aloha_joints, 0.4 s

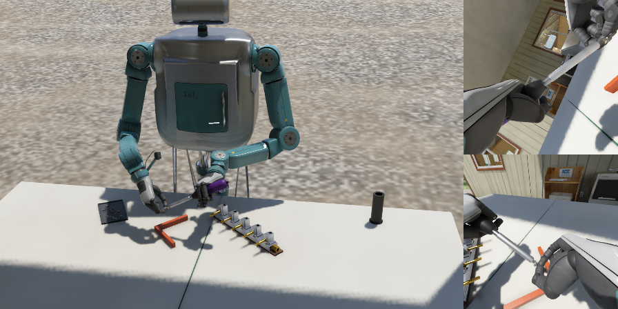R joints 12 14 -21 97 37 -61 31, 441 -66 844, -19 61 -77, 98 6 -19, 0, tips 18 41 106, 19 54 107, 7 45 62. L joints 14 18 -54 98 -62 -53 62, 493 90 889, 71 22 -67, -70 32 -64, 0, tips 36 -63 103, 20 -36 69, 6 -37 67. Torso joints 379. Base. Camera 2022 437 1841, -89 -15 -43, -16 99 -2
[0.238, 0.316, -0.944, 1.714, -1.083, -0.928, 1.083, 0.00, 0.036, -0.063, 0.103, 0.020, -0.036, 0.069, 0.006, -0.037, 0.067, 0.206, 0.241, -0.368, 1.693, 0.645, -1.061, 0.549, 0.00, 0.018, 0.041, 0.106, 0.019, 0.054, 0.107, 0.007, 0.045, 0.062, 0.379, 0.000, 0.000, 0.000]

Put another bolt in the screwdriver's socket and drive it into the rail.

[0.238, 0.316, -0.943, 1.719, -1.075, -0.930, 1.076, 0.00, 0.034, -0.066, 0.102, 0.021, -0.044, 0.057, 0.006, -0.047, 0.058, 0.211, 0.234, -0.371, 1.709, 0.633, -1.080, 0.567, 0.00, 0.020, 0.056, 0.096, 0.022, 0.040, 0.098, 0.007, 0.045, 0.062, 0.379, 0.000, 0.000, 0.000]
